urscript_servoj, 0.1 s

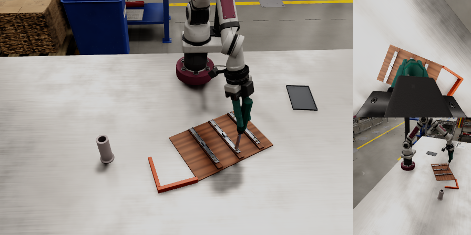R joints -7 27 100 7 45 -61, 460 109 931, 24 23 -94, 69 -73 0, 27. Camera 1082 -115 1591, -70 2 -72, 3 100 0
servoj([-0.1304, 0.4662, 1.7468, 0.1200, 0.7811, -1.0571])
rq_move(168)

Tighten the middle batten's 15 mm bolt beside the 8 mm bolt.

servoj([-0.1324, 0.4710, 1.7513, 0.1266, 0.7706, -1.0565])
rq_move(255)
